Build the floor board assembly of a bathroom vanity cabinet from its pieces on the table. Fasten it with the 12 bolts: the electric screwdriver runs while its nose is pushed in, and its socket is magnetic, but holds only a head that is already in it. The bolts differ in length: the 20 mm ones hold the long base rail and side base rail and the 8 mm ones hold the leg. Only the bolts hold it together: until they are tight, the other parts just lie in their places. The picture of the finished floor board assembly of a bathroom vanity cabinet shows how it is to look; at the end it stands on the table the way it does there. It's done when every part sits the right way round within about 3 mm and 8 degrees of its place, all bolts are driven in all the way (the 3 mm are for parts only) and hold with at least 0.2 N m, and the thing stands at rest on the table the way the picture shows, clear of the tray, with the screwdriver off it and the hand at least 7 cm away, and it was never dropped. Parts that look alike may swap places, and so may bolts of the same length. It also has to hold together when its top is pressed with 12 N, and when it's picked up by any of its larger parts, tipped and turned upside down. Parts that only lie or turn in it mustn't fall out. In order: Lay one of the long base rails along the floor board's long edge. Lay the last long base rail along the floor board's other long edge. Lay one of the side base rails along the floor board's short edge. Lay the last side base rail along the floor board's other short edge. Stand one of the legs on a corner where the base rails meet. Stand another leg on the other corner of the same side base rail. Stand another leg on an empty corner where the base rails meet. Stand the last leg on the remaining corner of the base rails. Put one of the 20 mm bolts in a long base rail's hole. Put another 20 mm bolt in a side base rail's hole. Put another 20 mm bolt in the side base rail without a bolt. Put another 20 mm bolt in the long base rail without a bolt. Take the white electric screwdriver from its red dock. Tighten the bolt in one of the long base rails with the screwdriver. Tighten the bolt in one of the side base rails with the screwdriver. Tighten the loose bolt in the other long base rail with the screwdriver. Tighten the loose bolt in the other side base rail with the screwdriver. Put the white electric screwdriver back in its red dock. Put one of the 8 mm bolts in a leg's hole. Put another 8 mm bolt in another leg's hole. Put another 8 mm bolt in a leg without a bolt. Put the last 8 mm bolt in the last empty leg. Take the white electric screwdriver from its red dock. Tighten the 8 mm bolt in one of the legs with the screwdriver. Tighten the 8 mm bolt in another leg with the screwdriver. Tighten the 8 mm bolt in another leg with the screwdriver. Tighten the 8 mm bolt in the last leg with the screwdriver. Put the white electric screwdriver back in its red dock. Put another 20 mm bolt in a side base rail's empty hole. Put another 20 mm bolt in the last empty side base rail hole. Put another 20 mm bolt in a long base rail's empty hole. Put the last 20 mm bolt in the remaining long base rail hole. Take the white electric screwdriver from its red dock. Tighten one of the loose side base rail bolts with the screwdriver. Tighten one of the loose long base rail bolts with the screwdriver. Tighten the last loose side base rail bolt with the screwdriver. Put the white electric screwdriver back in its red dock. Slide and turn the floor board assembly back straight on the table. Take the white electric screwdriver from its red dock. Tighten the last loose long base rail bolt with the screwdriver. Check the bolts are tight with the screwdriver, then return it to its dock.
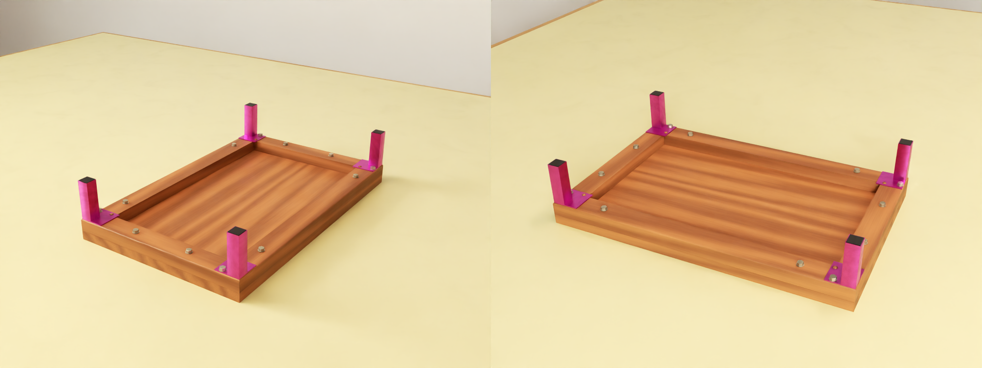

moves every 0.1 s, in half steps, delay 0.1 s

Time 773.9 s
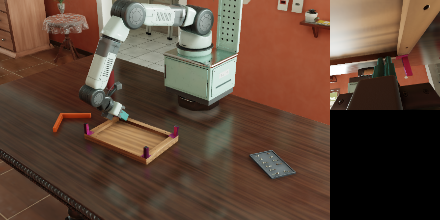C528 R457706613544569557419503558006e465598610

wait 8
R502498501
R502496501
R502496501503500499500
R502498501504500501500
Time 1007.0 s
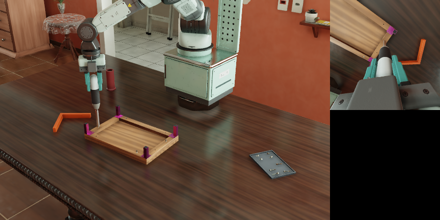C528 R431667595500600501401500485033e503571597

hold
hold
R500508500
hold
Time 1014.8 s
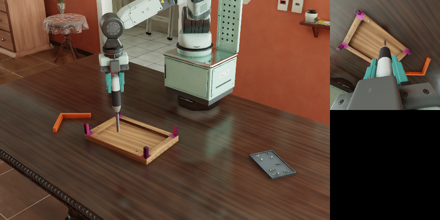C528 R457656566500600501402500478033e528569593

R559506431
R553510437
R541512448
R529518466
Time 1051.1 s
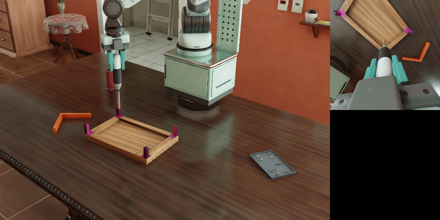C528 R451646599499600501406499466033e524552608

R441486583
R443486587500502500500
R449486589
R453486594
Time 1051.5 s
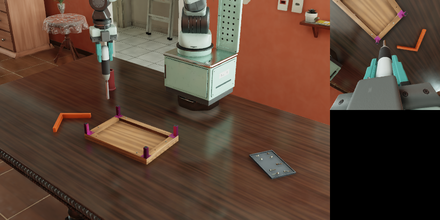C528 R439644616499600501406500466033e513551612

R461488592
R467488595
R474486595
R478486596
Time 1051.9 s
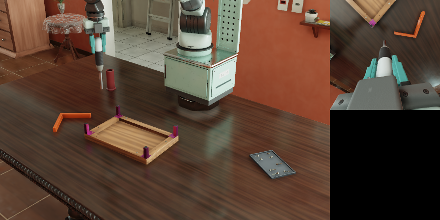C528 R430642636500600501406500466033e503549619

R482486598
R481486602e462490547
R484484604
R488486602
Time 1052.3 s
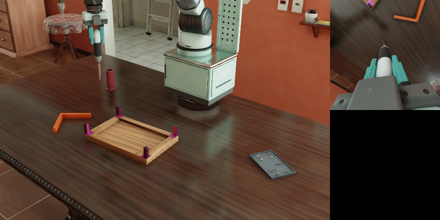C528 R426639657500600501406500467033e495547627

R495488602
R502492599500502500500
R508490598
R515488598
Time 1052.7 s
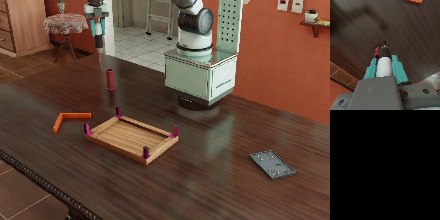C528 R425637678500600501406500467033e488546636

R517490590
R519498581
R517508566
R514516545
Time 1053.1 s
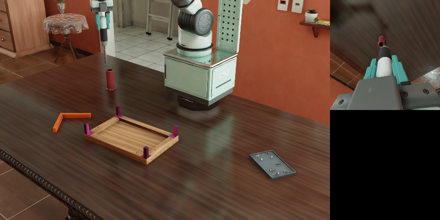C528 R429636697500600501405500467033e484545645

R508518524
R502518511
R501512503
hold
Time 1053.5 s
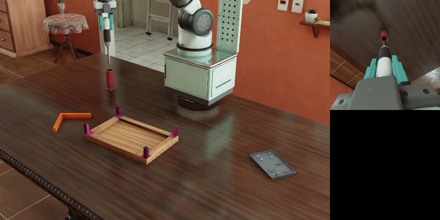C528 R430639703500600501405500467033e481546649

hold
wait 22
R500502500
R500506500
R500516500
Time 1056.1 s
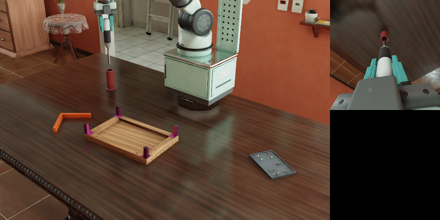C528 R431640703500600501405500467033e480546649

R500526500
R500542500
R501554498
R501568498
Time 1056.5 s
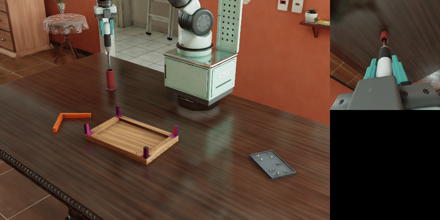C528 R431646703500600501405500467033e477548649

R500572500
R502568501
R500562500
R500548500
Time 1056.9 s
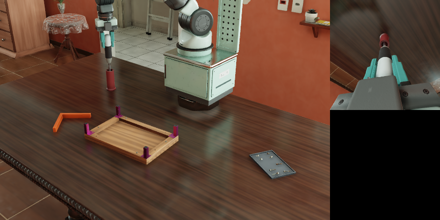C528 R431661703500600501405500467033e470554650

R500534500
R499522497
R499516497
R500510500
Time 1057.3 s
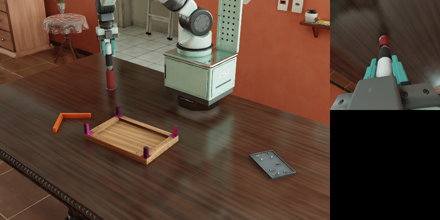C528 R431669703500600501406500467033e466558651

R500506500
hold
hold
hold
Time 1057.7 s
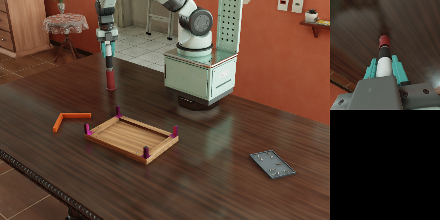C528 R431671703500600502405501467033e465559651

hold
hold
R500502500498500499517
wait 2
R499498497499500502500
hold
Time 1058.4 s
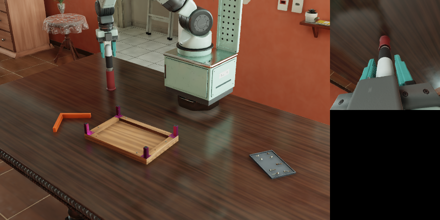C528 R431671703501600501405501467050e464560651

R500500500
hold
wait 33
R500498500
R500488500
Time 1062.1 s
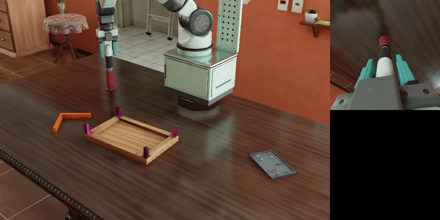C528 R430671703500600501405500467050e465559651

R499476502
R500456500
R500438500
R499426494
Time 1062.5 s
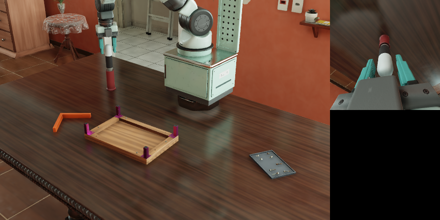C528 R431665703500600501405500467050e467557650

R496426488498502499500e540466490
R490442472497506498500
R483464453495510497500
R476488431494514498500
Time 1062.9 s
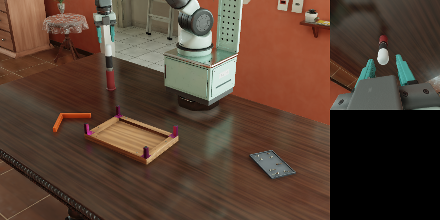C528 R429651699500600500405500470050e475551648

R474504416491516499500
R474516402489518498500
R475520395489518498500
R479524393489518498500
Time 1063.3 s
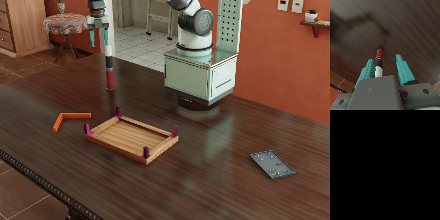C528 R424652681501600494402500482050e476552640

R483526394489518498460
R489524392488520500500
R495520391488520500500
R501518396488518500500
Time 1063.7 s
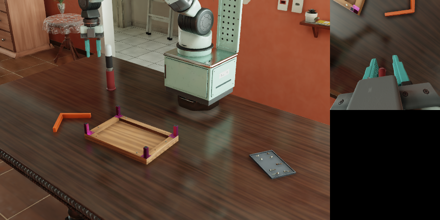C528 R421657659501599486400500495028e478556631

R505518393488518500500
R510520397489518502500
R516522396489518502500
R521522392489518502500
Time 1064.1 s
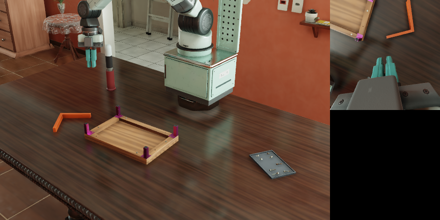C528 R422661637498598478400500508009e483557624

R521520394490518501500
R526520395490516501500
R531520398489518502500
R538520401489518502500
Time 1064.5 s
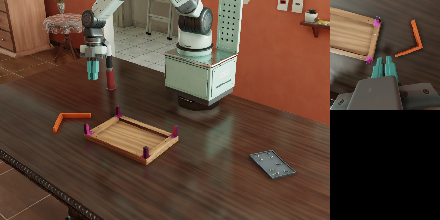C528 R427666615494596472402500520009e490557617

R545520403489518502500
R547518406491516503500
R552518410491516503500
R556518415491516503500
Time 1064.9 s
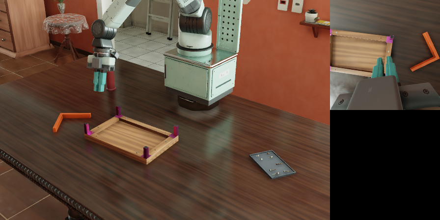C528 R436670595488593466406500533009e498557611

R560520420491518503500
R563518422492518505500
R567518419492516505500e558506473
R571518420490516505500
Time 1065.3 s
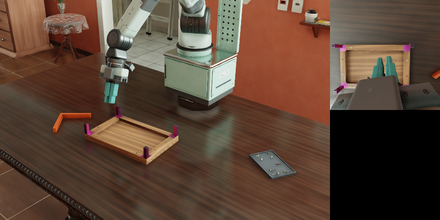C528 R448674578481591463410500545009e508557607

R573518426490516505500e569514471
R577516426492516505500
R576516430492516505500e586522470
R579516437491518506500
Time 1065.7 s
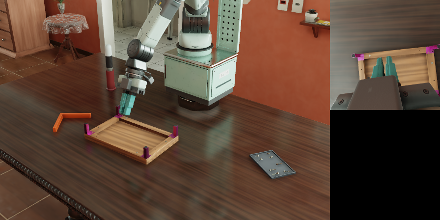C528 R464677562473588460416500555009e522559601

R582516441491516506500
R584516445494516506500
R586518449494516506500
R589516455493516507500
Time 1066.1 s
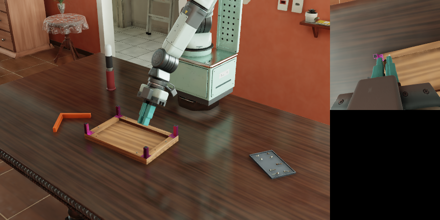C528 R481681550465584459423500564009e541565597

R596518460493516507500
R595518464493516507500
R597518468493516507500
R598518471493516507500
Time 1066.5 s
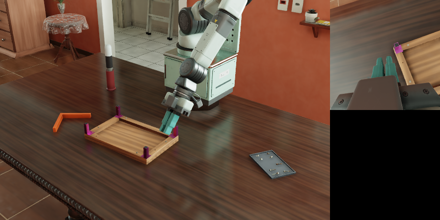C528 R500685542456580459431500573009e563573597

R597518475494516506500
R596518481494514506500
R596518484495514508500
R597518487495516508500e568546535
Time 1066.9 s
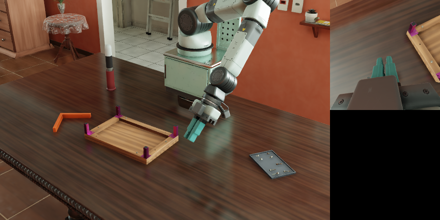C528 R521688537448576461440500580009e583583603

R603518488496516507500
R603514496496516507500
R602514502495514508500
R603514507495514508500
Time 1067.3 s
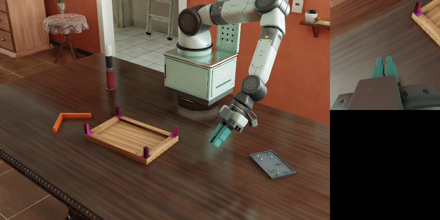C528 R542692535440572465450500586009e596592610

R601514511497516508500
R600518515497516508500
R601520518497516508500
R596518522497514508500
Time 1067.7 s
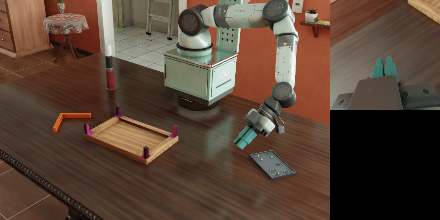C528 R563695538432567470460500591009e605603617

R598518526496514507500
R595518531497514508500
R586518532497514508500
R568522528498510506500
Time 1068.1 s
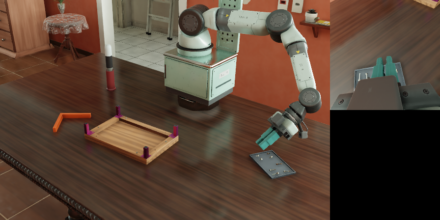C528 R584699543426562476469500595009e609614621

R549528520498508503500
R527528510
R512526503
R504520501502502501500
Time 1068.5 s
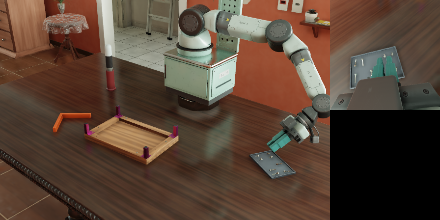C528 R593704547423560479474501597009e609623622

R501514498
R501508498500500500500
hold
hold
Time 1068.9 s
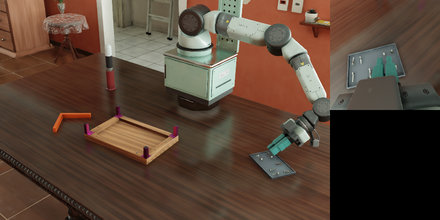C528 R593707547423560479474500597009e608627620

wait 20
R500504500
R500510500
R501516503
R502516501
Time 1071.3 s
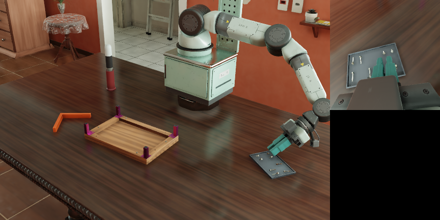C528 R593708547423560479474500597009e608627620

R502514501
R500510500
R500508500
hold
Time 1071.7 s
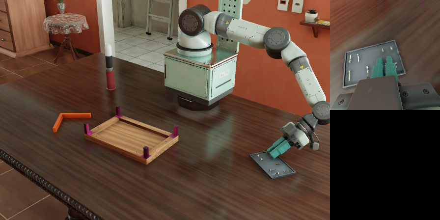C528 R593710547423560479474500597009e608630620

hold
R500500500500500500497
hold
hold
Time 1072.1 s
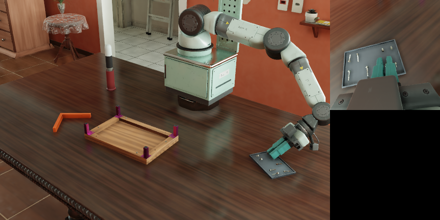C528 R593711547423560479474500597008e607630620

hold
hold
R500500500500500500497
hold
hold
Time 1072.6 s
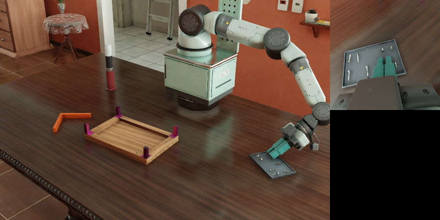C528 R593711547423560479474500597006e607630620

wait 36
R500494500
R498486499
R492478497503500499500
R481474497507500497500
R460478495516502494500
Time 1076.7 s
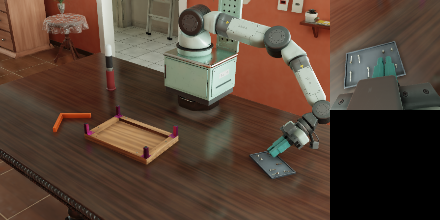C528 R593708547423560480474500597006e608628620

R445484493524504492500
R427494491530504491500
R419502492532502487500
R410504496534502484500
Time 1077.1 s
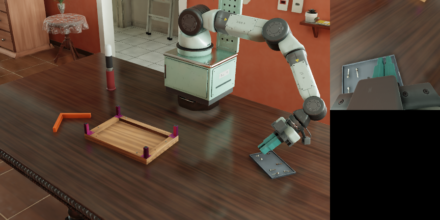C528 R582705545426567491476486596006e604619614

R410502499535502482500
R411502501534500481500
R411502501530500479500
R414504508528500475500
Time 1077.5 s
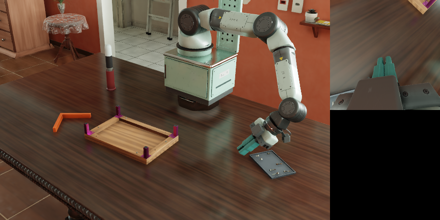C528 R563706545434575509474466590006e593610602

R413506512526498474500
R417504517525496473500
R419502519524496470500
R418500523521496468500
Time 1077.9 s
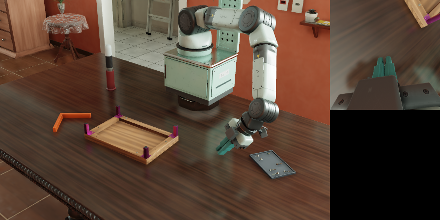C528 R545707547448582523465455582006e577602593

R418500527517494466500
R422496532515492467500
R425494535512492467504
R428494537509492465500
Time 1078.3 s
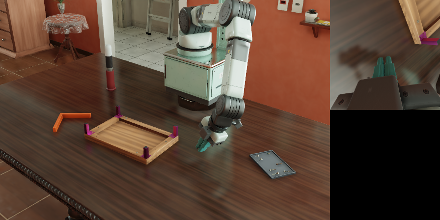C528 R529707553467589533451454574006e558593586

R435494537506492466500
R439492539500490467500
R437488545499488466500
R442486545495488468500
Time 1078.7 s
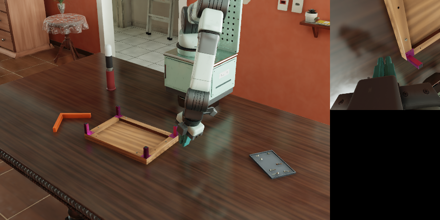C528 R514705561488593535436466569005e536584585

R439484549492488468500
R443482551489486469500
R450484551487486472500
R460494546488488478500
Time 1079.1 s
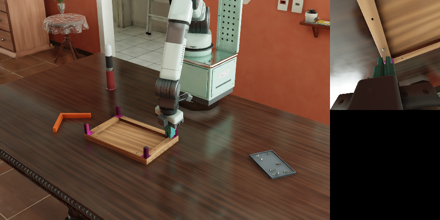C528 R502702571506595529424485563005e513576591

R471506536491492485500
R485516523494496491500
R495520516498498496500
R502518508
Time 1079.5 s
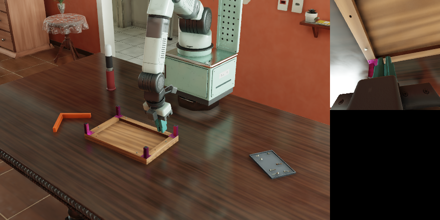C528 R496703579516596523419499559005e499573598

R501512506
R501508503500500500500
hold
hold
